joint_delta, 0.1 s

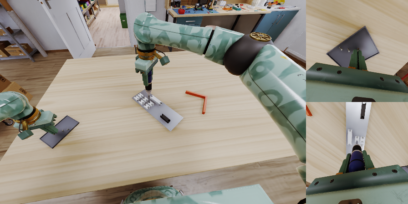R joints 104 9 -90 68 129 -111 38, 581 -34 182, 0 0 -100, -83 55 0, 33. L joints 52 71 -53 100 104 -98 64, 454 433 29, 0 0 -100, -16 99 0, 2. Torso joints 251. Base. Camera 180 -9 519, 62 -8 -78, -12 -99 0

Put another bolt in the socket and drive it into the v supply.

R499500500501500501500490 L523490503517532440385498 B500500500
